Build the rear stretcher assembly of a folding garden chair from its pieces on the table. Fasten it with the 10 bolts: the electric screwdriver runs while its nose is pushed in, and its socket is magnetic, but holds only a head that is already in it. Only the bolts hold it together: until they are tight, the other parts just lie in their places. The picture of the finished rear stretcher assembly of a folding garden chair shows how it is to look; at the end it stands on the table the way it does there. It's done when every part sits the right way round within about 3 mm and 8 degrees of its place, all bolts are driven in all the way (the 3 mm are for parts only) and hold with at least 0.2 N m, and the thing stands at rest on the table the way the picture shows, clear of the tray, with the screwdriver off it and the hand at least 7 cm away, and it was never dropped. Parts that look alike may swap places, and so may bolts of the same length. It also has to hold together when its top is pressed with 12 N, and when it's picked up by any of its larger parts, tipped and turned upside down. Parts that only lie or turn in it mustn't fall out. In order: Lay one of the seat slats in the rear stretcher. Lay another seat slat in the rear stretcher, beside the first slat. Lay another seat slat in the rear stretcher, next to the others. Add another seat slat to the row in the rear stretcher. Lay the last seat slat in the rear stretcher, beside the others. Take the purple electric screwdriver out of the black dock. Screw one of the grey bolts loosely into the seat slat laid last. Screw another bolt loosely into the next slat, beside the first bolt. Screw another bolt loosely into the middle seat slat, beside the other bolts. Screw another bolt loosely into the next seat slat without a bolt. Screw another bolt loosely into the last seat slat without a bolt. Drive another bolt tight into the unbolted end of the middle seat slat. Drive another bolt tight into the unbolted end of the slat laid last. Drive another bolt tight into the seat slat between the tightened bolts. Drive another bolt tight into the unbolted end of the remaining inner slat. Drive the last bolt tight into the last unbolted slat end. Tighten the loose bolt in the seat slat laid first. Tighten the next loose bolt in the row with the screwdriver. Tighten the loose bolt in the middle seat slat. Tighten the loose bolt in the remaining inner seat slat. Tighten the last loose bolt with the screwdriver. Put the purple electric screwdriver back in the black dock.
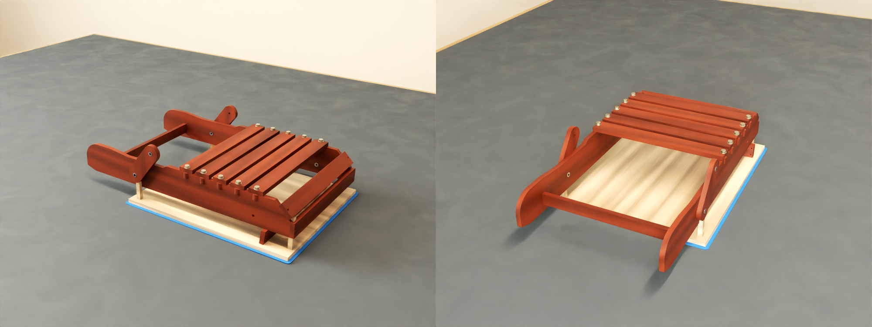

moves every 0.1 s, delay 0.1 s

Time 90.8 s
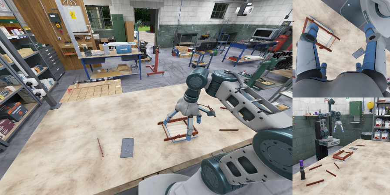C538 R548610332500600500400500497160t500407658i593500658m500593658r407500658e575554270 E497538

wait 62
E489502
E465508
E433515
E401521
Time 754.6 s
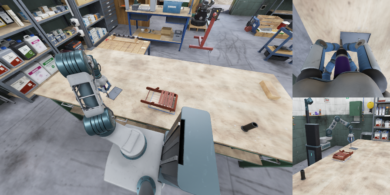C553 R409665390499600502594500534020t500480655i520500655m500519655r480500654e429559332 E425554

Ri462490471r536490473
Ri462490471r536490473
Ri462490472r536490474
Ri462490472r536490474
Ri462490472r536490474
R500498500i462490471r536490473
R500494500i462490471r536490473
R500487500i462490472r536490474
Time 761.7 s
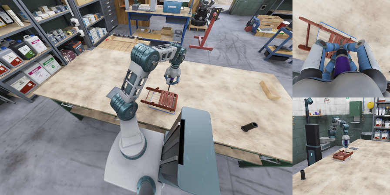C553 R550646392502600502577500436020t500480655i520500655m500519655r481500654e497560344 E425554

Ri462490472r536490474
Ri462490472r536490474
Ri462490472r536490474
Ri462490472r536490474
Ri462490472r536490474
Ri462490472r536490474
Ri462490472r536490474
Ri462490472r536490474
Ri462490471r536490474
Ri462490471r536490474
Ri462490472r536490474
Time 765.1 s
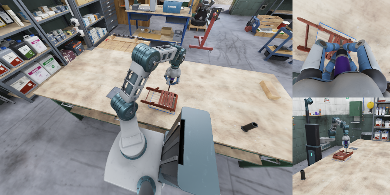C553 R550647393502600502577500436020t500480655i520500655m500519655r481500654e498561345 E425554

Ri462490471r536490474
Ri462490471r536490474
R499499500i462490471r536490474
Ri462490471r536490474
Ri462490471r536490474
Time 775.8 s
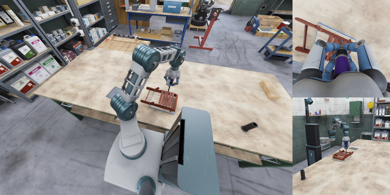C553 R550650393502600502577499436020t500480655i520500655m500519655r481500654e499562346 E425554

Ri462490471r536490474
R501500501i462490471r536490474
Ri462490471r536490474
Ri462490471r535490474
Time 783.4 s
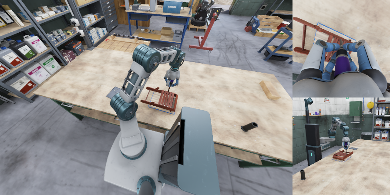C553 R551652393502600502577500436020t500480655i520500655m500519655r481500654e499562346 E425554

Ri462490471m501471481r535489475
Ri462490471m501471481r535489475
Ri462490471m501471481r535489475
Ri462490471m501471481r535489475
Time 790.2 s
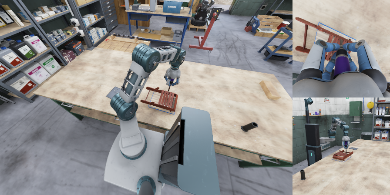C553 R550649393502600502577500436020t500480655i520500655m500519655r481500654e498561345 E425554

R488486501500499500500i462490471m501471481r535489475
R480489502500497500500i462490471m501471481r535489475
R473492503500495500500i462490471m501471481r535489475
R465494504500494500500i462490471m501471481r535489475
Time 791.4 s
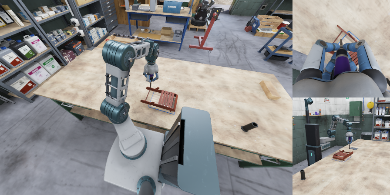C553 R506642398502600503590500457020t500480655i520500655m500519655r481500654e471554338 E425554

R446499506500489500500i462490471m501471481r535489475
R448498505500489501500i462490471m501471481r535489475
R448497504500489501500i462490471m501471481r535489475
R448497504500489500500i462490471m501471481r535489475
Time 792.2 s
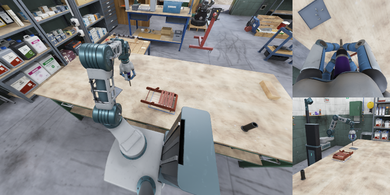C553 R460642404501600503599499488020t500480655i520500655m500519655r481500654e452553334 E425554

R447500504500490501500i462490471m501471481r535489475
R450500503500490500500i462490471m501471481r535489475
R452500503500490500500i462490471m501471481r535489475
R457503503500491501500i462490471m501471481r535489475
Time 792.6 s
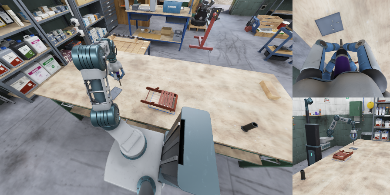C553 R438643406501600503600499504020t500480655i520500655m500519655r481500654e444555336 E425554

R463509504500491501500i462490471m501471481r535489475
R472515503500492500500i462490471m501471481r535489475
R479521502501493500500i462490471m501471481r535489475
R486526501501494501500i462490471m501471481r535489475
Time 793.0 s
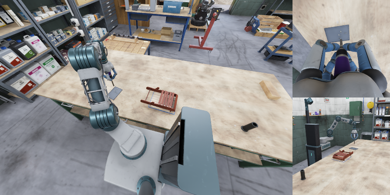C553 R422647407500600502599499517020t500480655i520500655m500519655r481500654e437559339 E425554

R493531501500494501500i462490471m501471481r535489475
R498530501500495500500i462490471m501471481r535489475
R500525501500497500500i462490471m501471481r535489475
R500517500i462490471m501471481r535489475
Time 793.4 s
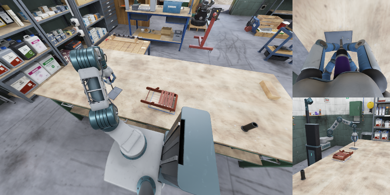C553 R418659408500600502597499525020t500480655i520500655m500519655r481500654e435563344 E425554

R501512500i462490471m501471481r535489475
R501506500i462490471m501471481r535489475
Ri462490471m501471481r535489475
Ri462490471m501471481r535489475
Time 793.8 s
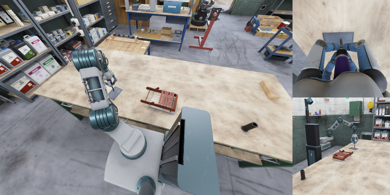C553 R418665408500600502597500526020t500480655i520500655m500519655r481500654e434565346 E425554

Ri462490471m501471481r535489475
Ri462490471m501471481r535489475
Ri462490471m501471481r535489475
Ri462490471m501471481r535489475
Ri462490471m501471481r535489475
Ri462490471m501471481r535489475
Ri462490471m501471481r535489475
Ri462490471m501471481r535489475
Ri462490471m501471481r535489475
Ri462490471m501471481r535489475
Ri462490471m501471481r535489475
Ri462490471m501471481r535489475
Ri462490471m501471481r535489475
Ri462490471m501471481r535489475
Ri462490471m501471481r535489475
Ri462490471m501471481r535489474
Ri462490471m501471481r535489474
Ri462490471m501471481r535489474
Ri462490471m501471481r535489475
Ri462490471m501471481r535489475
Ri462490471m501471481r535489474
Ri462490471m501471481r535489474
Ri462490471m501471481r535489474
Ri462490471m501471481r535489474
Ri462490471m501471481r535489474
Ri462490471m501471481r535489474
Ri462490471m501471481r535489474
Ri462490471m501471481r535489474
Ri462490471m501471481r535489474
Ri462490471m501471481r535489474
Ri462490471m501471481r535489474
Ri462490471m501471481r535489474
Ri462490471m501471481r535489474
Ri462490471m501471481r535489474
Ri462490471m501471481r535489474
Ri462490471m501471481r535489474
Ri462490471m501471481r535489474
Ri462490471m501471481r535489474
Ri462490471m501471481r535489474
Ri462490471m501471481r535489474
Ri462490471m501471481r535489474
Ri462490471m501471481r535489474
Ri462490471m501471481r535489474
Ri462490471m501471481r535489474
Ri462490471m501471481r535489474
Ri462490471m501471481r535489474
Ri462490471m501471481r535489474
Ri462490471m501471481r535489474
Ri462490471m501471481r535489474
Ri462490471m501471481r535489474
Ri462490471m501471481r535489474
Ri462490471m501471481r535489474
Ri462490471m501471481r535489474
Ri462490471m501471481r535489474
Ri462490471m501471481r535489474
R501499503i462490471m501471481r535489474
R501499505i462490471m501471481r535489474
R500500506i462490471m501471481r535489474
R499500505i462490471m501471481r535489474
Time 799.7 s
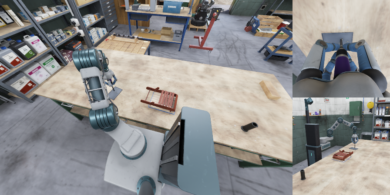C553 R418665409500600502597500526020t500480655i520500655m500519655r481500654e434565347 E425554

R499501503i462490471m501471481r535489474
R500502501i462490471m501471481r535489474
R500502499i462490471m501471481r535489474
R501501499i462490471m501471481r535489474
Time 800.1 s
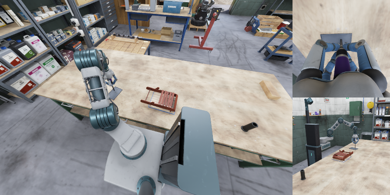C553 R418666411500600502597500526020t500480655i520500655m500519655r481500654e434567348 E425554

R503500499i462490471m501471481r535489474
R505500498500501500500i462490471m501471481r535489474
R506500497500502500500i462490471m501471481r535489474
R507499497500503500500i462490471m501471481r535489474
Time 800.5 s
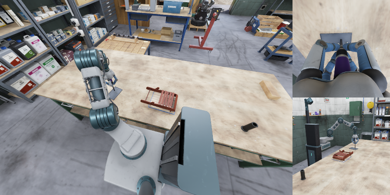C553 R419667411500600502597500526020t500480655i520500655m500519655r481500654e435566348 E425554

R508499497500504500500i462490471m501471481r535489474
R510500497500505500500i462490471m501471481r535489474
R510500497500505500500i462490471m501471481r535489474
R510500497500505500500i462490471m501471481r535489474
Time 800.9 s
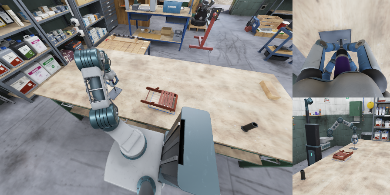C553 R422666409499600503598500520020t500480655i520500655m500519655r481500654e436565347 E425554

R510500497500505500500i462490471m501471481r535490474
R510500497500504500500i462490471m501471481r535490474
R508500497500503500500i462490471m501471481r535490474e500500496
R507500497500502499500i462490471m501471481r535490474
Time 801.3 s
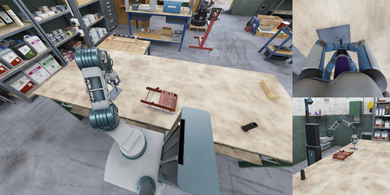C553 R426666408499600503599500513020t500480655i520500655m500519655r481500654e438564346 E425554

R506500497500501499500i462490471m501471481r535490474
R505499499i462490471m501471481r535490474
Ri462490471m501471481r535490474
R500497499i462490471m501471481r535490474
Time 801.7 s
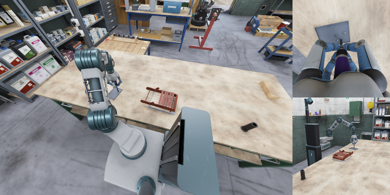C553 R429667407500600503599500511020t500480655i520500655m500519655r481500654e438564344 E425554

R499496499i462490471m501471481r535490474
R498495498i462490471m501471481r535490474
R497495497i462490471m501471481r535490474
R495496496i462490471m501471481r535490474
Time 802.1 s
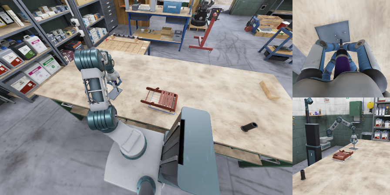C553 R429666406500600503599500511020t500480655i520500655m500519655r481500654e438563343 E425554

R496497496i462490471m501471481r535490474
R497498496i462490471m501471481r535490474
Ri462490471m501471481r535490474
Ri462490471m501471481r535490474
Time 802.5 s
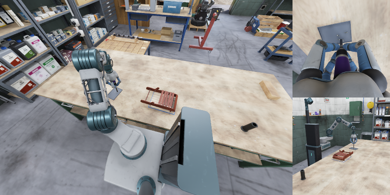C553 R427665405500600503599500511020t500480655i520500655m500519655r481500654e437563342 E425554

R500499500i462490471m501471481r535490474
Ri462490471m501471481r535490474
Ri462490471m501471481r535490474
Ri462490471m501471481r535490474
Ri462490471m501471481r535490474
Ri462490471m501471481r535490474
Ri462490471m501471481r535490474
Ri462490471m501471481r535490474
Ri462490471m501471481r535490474
Ri462490471m501471481r535490474
Ri462490471m501471481r535490474
Ri462490472m501471481r535490474
Ri462490472m501471481r535490474
Ri462490471m501471481r535490474
Ri462490471m501471481r535490474
Ri462490471m501471481r535490474
Ri462490472m501471481r535490474
Ri462490472m501471481r535490474
Ri462490472m501471481r535490474
Ri462490471m501471481r535490474
Ri462490471m501471481r535490474
Ri462490472m501471481r535490474
Ri462490472m501471481r535490474
Ri462490472m501471481r535490474
Ri462490472m501471481r535490474
Ri462490472m501471481r535490474
Ri462490472m501471481r535490474
Ri462490472m501471481r535490474
Ri462490472m501471481r535490474
Ri462490472m501471481r535490474
Ri462490472m501471481r535490474
Ri462490472m501471481r535490474
R500499501i462490472m501471481r535490474
R500500504i462490472m501471481r535490474
R499501507i462490472m502471481r535490474
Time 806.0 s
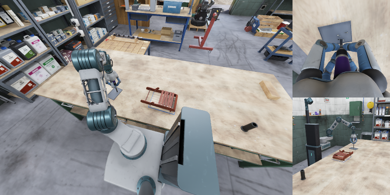C553 R427665405500600503599500511020t500480655i520500655m500519655r481500654e437563342 E425554

R499501508i462490472m502471481r535490474
R499501508i462490472m502471481r535490474
R500501505i462490471m502471481r535490474
R501502502i462490471m502471481r535490474
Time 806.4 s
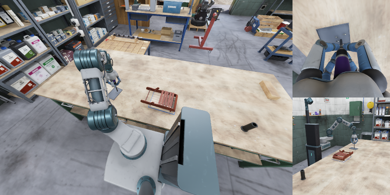C553 R427666408500600503599500511020t500480655i520500655m500519655r481500654e437564345 E425554

R500502500i462490472m502471481r535490474
R500502499i462490472m502471481r535490474
R501501498i462490472m502471481r535490474
R503499497i462490471m502471481r535490474
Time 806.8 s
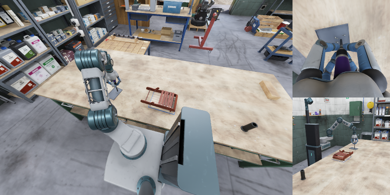C553 R427667409500600503599500511020t500480655i520500655m500519655r481500654e437565345 E425554

R504498497i462490471m502471481r535490474
R504499497i462490472m502471481r535490474
R503498497i462490472m502471481r535490474
R502496498i462490472m502471481r535490474
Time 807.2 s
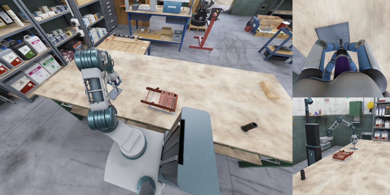C553 R428667407500600503599500511020t500480655i520500655m500519655r481500654e438564345 E425554

R501495499i462490472m502471481r535490474
R502496499i462490472m502471481r535490474
R502497499i462490472m502471481r535490474
R503497498i462490472m502471481r535490474
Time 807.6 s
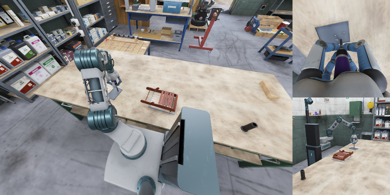C553 R429666407500600503599500511020t500480655i520500655m500519655r481500654e438563344 E425554

R503497498i462490472m502471481r535490474
R503498499i462490472m502471481r535490474
R503498499i462490472m502471481r535490474
R503498498i462490471m502471481r535490474
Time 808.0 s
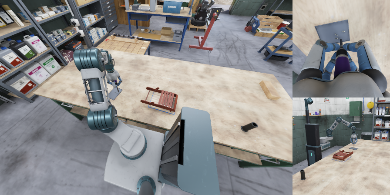C553 R430665406500600503599500511020t500480655i520500655m500519655r481500654e439563343 E425554

R503499498i462490471m502471481r535490474
R503499498i462490472m502471481r535490474
Ri462490472m502471481r535490474
Ri462490472m502471481r535490474
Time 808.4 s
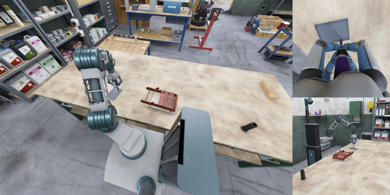C553 R431664406500600503599500511020t500480655i520500655m500519655r481500654e439562342 E425554

R500498500i462490472m502471481r535490474
R500497499i462490472m502471481r535490474
R501496499i462490472m502471481r535490474
R502497498i462490472m502471481r535490474
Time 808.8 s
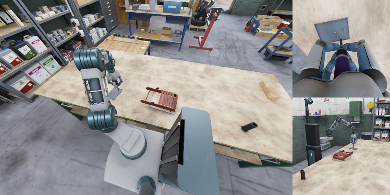C553 R431664405500600503599500511020t500480655i520500655m500519655r481500654e439562342 E425554

R503497496i462490472m502471481r535490474
R504497495i462490472m502471481r535490474
R504497495i462490472m502471481r535490474
R503497496i462490472m502471481r535490474
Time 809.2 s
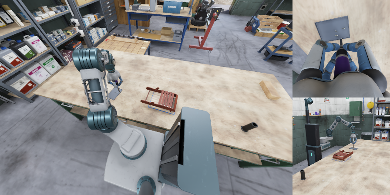C553 R433663404500600503599500511020t500480655i520500655m500519655r481500654e440561341 E425554

R502498498i462490471m502471481r535490474
Ri462490471m502471481r535490474
Ri462490472m502471481r535490474
Ri462490472m502471481r535490474
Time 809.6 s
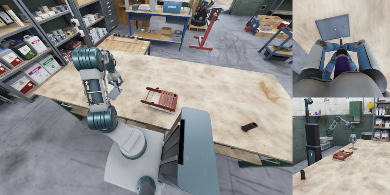C553 R433663403500600503599500511020t500480655i520500655m500519655r481500654e440560340 E425554

Ri462490472m502471481r535490474
Ri462490472m502471481r535490474
Ri462490472m502471481r535490474
Ri462490472m502471481r535490474
Ri462490472m502471481r535490474
Ri462490472m502471481r535490474
Ri462490472m502471481r535490474
Ri462490472m502471481r535490474
Ri462490472m502471481r535490474
Ri462490472m502471481r535490474
Ri462490472m502471481r535490474
Ri462490472m502471481r535490474
Ri462490472m502471481r535490474
Ri462490472m502471481r535490474
Ri462490472m502471481r535490474
Ri462490472m502471481r535490474
Ri462490472m502471481r535490474
Ri462490472m502471481r535490474
Ri462490472m502471481r535490474
Ri462490472m502471481r535490474
Ri462490472m502471481r535490474
Ri462490472m502471481r535490474
Ri462490472m502471481r535490474
Ri462490472m502471481r535490474
Ri462490472m502471481r535490474
Ri462490472m502471481r535490474
Ri462490472m502471481r535490474
Ri462490472m502471481r535490474
Ri462490472m502471481r535490474
Ri462490472m502471481r535490474
Ri462490472m502471481r535490474
Ri462490472m502471481r535490474
Ri462490472m502471481r535490474
Ri462490472m502471481r535490474
Ri462490472m502471481r535490474
Ri462490472m502471481r535490474
Ri462490472m502471481r535490474
Ri462490472m502471481r535490474
Ri462490472m502471481r535490474
Ri462490472m502471481r535490474
Ri462490472m502471481r535490474
Ri462490472m502471481r535490474
Ri462490472m502471481r535490474
R498501502i462490472m502471481r535490474
R497503504i462490472m502471481r535490474
R497502505i462490472m502471481r535490474
R498500504i462490472m502471481r535490474
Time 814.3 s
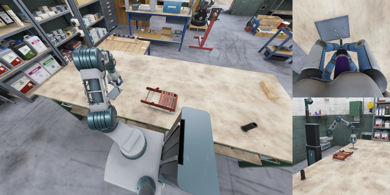C553 R433664404500600503599500511020t500480655i520500655m500519655r481500654e440561341 E425554

R499500502i462490472m502471481r535490474
Ri462490472m502471481r535490474
R500500500i462490472m502471481r535490474
Ri462490472m502471481r535490474
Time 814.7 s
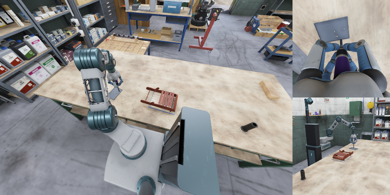C553 R432664405500600503599500511020t500480655i520500655m500519655r481500654e440562342 E425554

Ri462490472m502471481r535490474
Ri462490472m502471481r535490474
Ri462490472m502471481r535490474
Ri462490472m502471481r535490474
Ri462490472m502471481r535490474
Ri462490472m502471481r535490474
Ri462490472m502471481r535490474
Ri462490472m502471481r535490474
Ri462490472m502471481r535490474
Ri462490472m502471481r535490474
Ri462490472m502471481r535490474
Ri462490472m502471481r535490474
Ri462490472m502471481r535490474
Ri462490472m502471481r535490474
Ri462490472m502471481r535490474
Ri462490472m502471481r535490474
Ri462490472m502471481r535490474
Ri462490472m502471481r535490474
Ri462490472m502471481r535490474
Ri462490472m502471481r535490474
Ri462490472m502471481r535490474
Ri462490472m502471481r535490474
Ri462490472m502471481r535490474
Ri462490472m502471481r535490474
Ri462490472m502471481r535490474
Ri462490472m502471481r535490474
Ri462490472m502471481r535490474
Ri462490472m502471481r535490474
R500498499i462490472m502471481r535490474
Ri462490472m502471481r535490474
Ri462490472m502471481r535490474
Ri462490472m502471482r535490474
Ri462490472m502471482r535490474
Ri462490472m502471481r535490474
Ri462490472m502471481r535490474
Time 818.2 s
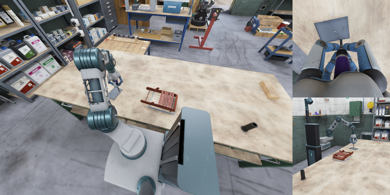C553 R432664405500600503599500511020t500480655i520500655m500519655r481500654e440561342 E425554

Rt500526484i462490472m502471481r535490474
Ri462490472m502471481r535490474
Rt500525485i462490472m502471481r535490474
Ri462490472m502471481r535490474
Ri462490472m502471481r535490474
Ri462490472m502471481r535490474
Ri462490472m502471481r535490474
Ri462490472m502471481r535490474
Ri462490472m502471481r535490474
Ri462490472m502471481r535490474
Ri462490472m502471481r535490474
Ri462490472m502471481r535490474
Ri462490472m502471481r535490474
R500500500i462490472m502471481r535490474
Ri462490472m502471481r535490474
R500500500i462490472m502471481r535490474
Ri462490472m502471481r535490474
Ri462490472m502471481r535490474
Ri462490472m502471481r535490474
Ri462490472m502471481r535490474
Ri462490472m502471481r535490474
Ri462490472m502471481r535490474
Ri462490472m502471481r535490474
Ri462490472m502471481r535490474
Ri462490472m502471481r535490474
Ri462490472m502471481r535490474
Ri462490472m502471481r535490474
Ri462490472m502471481r535490474
Ri462490472m502471481r535490474
Ri462490472m502471481r535490474
Ri462490472m502471481r535490474
Ri462490472m502471481r535490474
Ri462490472m502471481r535490474
Ri462490472m502471481r535490474
R500501500i462490472m502471481r535490474
